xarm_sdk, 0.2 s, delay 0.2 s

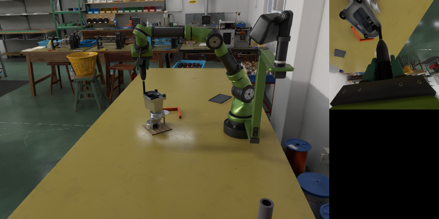R 494 -7 337, 17 -55 -82, 96 28 1, 37. Camera 173 1244 648, 16 -91 -39, -99 -16 -4
arm.set_servo_cartesian([494.1, -7.1, 337.2, 179.4, 35.3, 105.9])
arm.set_gripper_position(333)

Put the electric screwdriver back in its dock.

arm.set_servo_cartesian([494.5, -6.0, 330.7, 179.5, 34.8, 105.9])
arm.set_gripper_position(2)
